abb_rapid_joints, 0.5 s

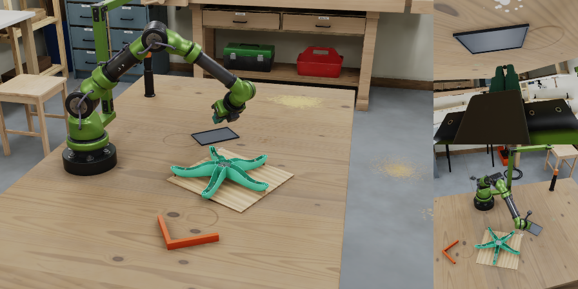R joints -9 44 8 85 6 95 16, 364 237 97, -52 52 -68, -70 -71 -1, 6. Camera 788 -1380 809, -23 87 -44, 97 25 -1
MoveAbsJ [-8.9,44.2,8.3,85.3,6.1,95.1,16.0], vmax, fine, tool0;
g_MoveTo 6.1;

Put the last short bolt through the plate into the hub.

MoveAbsJ [-9.4,43.2,8.5,79.2,-13.4,102.3,4.1], vmax, fine, tool0;
g_MoveTo 0.2;
